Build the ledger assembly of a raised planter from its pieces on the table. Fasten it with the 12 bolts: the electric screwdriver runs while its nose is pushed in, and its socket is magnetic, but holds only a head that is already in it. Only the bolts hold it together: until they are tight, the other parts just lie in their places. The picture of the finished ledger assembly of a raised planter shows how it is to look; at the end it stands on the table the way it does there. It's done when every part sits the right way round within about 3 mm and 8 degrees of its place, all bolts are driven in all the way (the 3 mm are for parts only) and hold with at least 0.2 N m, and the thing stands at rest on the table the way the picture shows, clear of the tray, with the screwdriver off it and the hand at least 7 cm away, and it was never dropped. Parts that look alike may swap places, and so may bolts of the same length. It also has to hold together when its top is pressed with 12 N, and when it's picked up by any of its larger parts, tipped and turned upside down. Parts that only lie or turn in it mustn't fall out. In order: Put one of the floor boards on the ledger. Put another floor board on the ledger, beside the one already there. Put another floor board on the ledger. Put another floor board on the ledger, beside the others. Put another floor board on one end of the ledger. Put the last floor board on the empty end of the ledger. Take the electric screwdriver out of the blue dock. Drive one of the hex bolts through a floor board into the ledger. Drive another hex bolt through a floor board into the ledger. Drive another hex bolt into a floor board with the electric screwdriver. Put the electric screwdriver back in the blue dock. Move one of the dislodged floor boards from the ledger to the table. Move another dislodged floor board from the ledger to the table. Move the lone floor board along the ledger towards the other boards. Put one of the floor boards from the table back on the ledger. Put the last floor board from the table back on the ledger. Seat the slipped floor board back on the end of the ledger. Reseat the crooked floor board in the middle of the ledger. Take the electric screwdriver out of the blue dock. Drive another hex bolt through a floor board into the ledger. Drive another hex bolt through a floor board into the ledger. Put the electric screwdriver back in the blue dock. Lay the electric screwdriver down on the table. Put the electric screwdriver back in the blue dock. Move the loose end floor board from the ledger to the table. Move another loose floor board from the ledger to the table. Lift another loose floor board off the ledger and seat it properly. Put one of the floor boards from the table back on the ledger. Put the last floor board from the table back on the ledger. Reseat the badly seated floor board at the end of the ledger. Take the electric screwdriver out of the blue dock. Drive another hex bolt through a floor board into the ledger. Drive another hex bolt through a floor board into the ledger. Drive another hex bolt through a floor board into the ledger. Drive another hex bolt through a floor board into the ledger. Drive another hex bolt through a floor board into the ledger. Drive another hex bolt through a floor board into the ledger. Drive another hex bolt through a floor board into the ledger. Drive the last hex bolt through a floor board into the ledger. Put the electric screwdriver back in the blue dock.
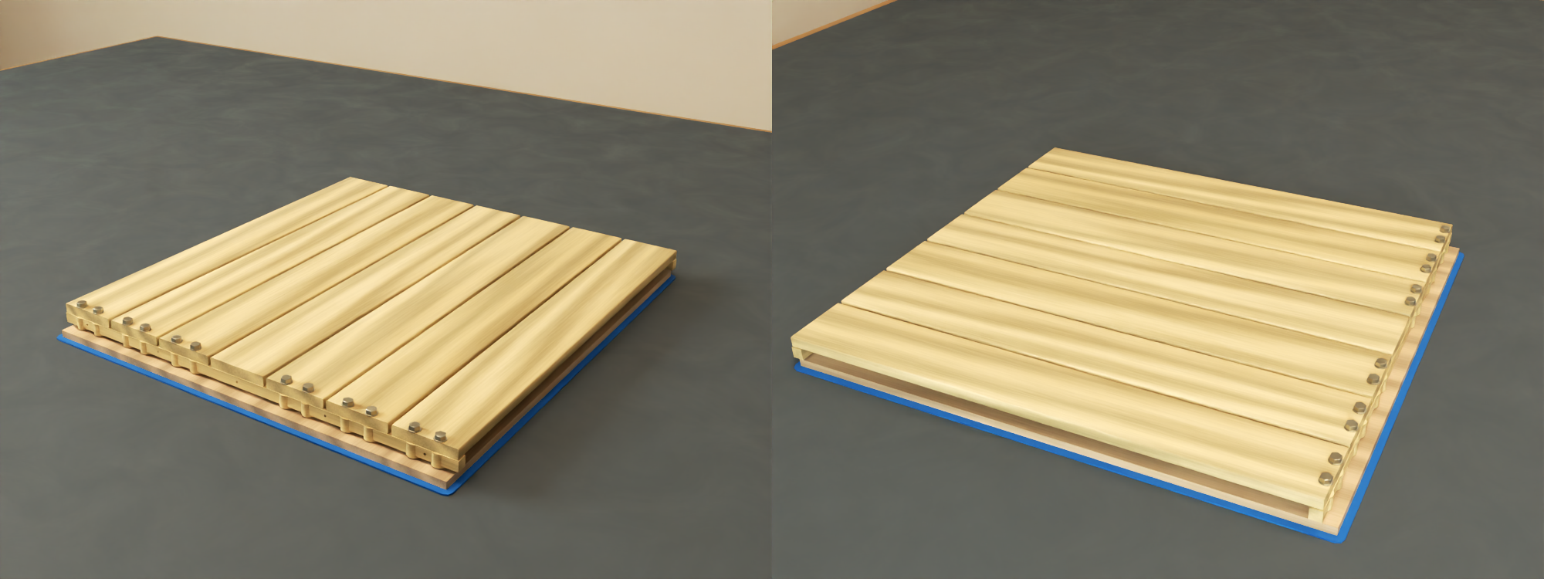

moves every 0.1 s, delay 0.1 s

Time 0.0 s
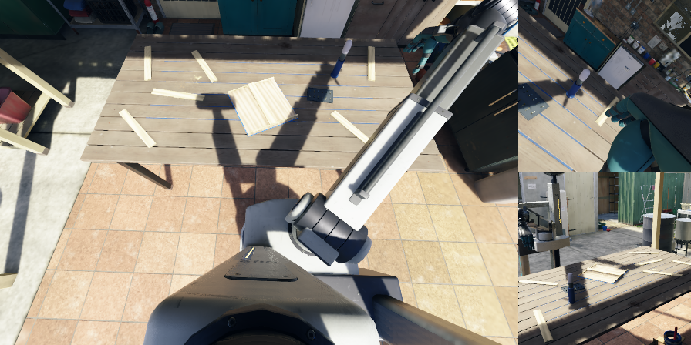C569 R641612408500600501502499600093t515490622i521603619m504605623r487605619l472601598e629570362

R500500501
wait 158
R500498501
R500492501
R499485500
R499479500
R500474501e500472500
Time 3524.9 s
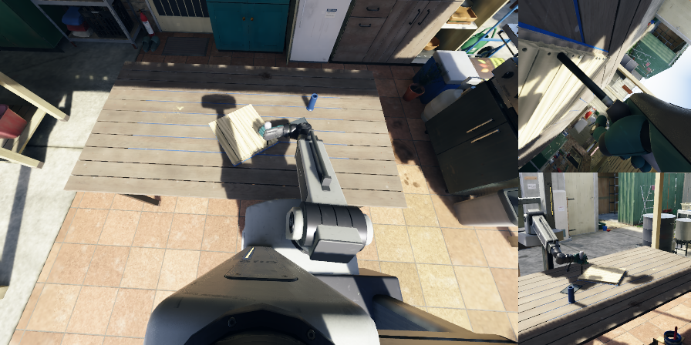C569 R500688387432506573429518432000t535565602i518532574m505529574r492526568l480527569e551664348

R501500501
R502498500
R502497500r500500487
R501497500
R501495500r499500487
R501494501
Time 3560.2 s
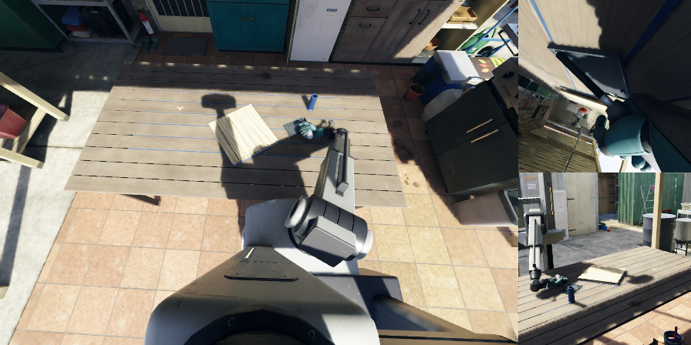C569 R558700399424442530437577490000t535565602i518532574m505529574r492526568l480527569e602692365

R503497496
R503496496
R504496494
R506496492
R507498490
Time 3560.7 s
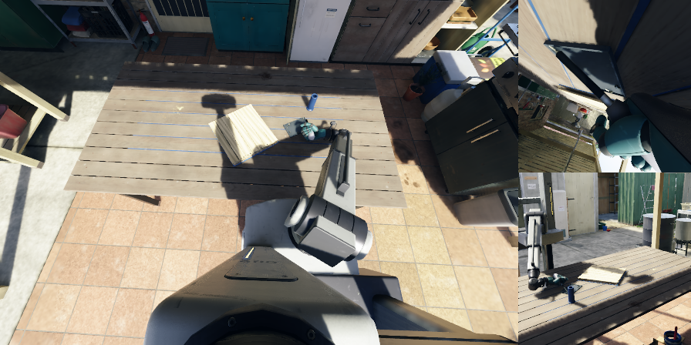C569 R560698395424443531437577490000t535565602i518532574m505529574r492526568l480527569e604691362

R507499490
R506499491
R503499495r500501487
hold
hold
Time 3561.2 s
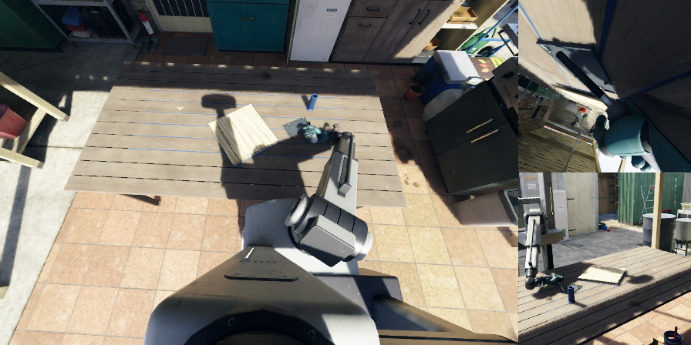C569 R562698392424443530437577490000t535565602i518532574m505529574r492526568l480527569e606690358

hold
hold
hold
hold
hold
hold
hold
Rl501500479
hold
hold
hold
Rl502501479
hold
hold
hold
Rr499501487
hold
hold
hold
hold
hold
hold
hold
Rr500501487
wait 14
Rl502500478
hold
hold
hold
R499500501500499498500
R496500502500498492500
R493501503499496486500
R491503503498495483500
R489505504498495483500
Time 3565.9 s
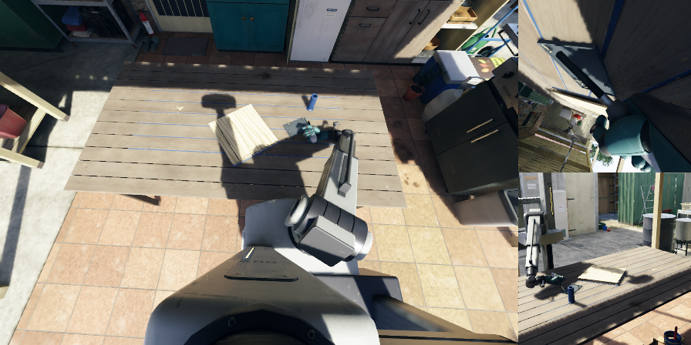C569 R560699392416454527449585487000t535565602i518532574m505529574r492526568l480527569e604683361

R489505504499495483500
R489505503499495483500
R489506503499495482500
R490507503499496482500l502501479
R490508503498496483500
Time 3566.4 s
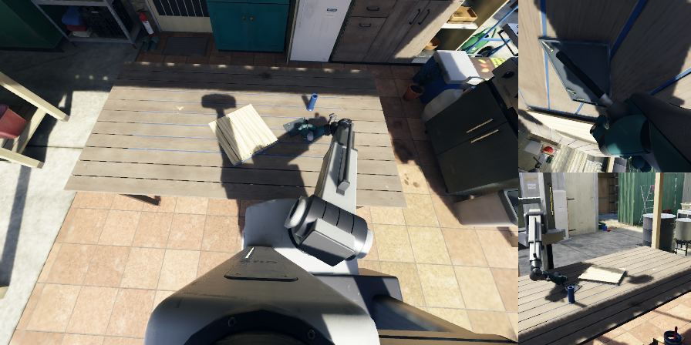C569 R554703393403483519479596482000t535565602i518532574m505529574r492526568l480527569e596672366

R491508502498495483500
R492509502499495483500
R495508502499496485500
R497504501499498491500
hold
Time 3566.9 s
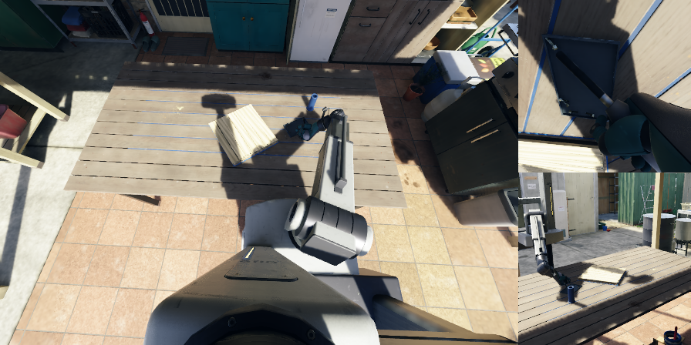C569 R550709394401511511508598479000t535565602i518532574m505529574r492526568l481527569e588666369

hold
hold
hold
hold
hold
hold
Rl501500479
hold
hold
hold
hold
Rl502501479
hold
hold
hold
Rr500502487
hold
hold
hold
hold
hold
hold
hold
hold
Rr500501487
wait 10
Rr499501487l502501478
hold
hold
hold
hold
R500500501500500499500
R496500503499505497500
R489499506499512495500
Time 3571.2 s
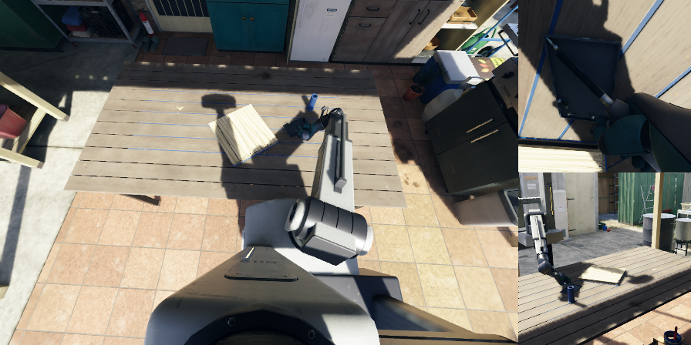C569 R549709395402513514510597479000t535565602i518532574m505529574r491526568l481527569e586665369

R486500508499515494500r500501487
R487503508499515494500
R492503505499510496500l502500479
hold
R500500501
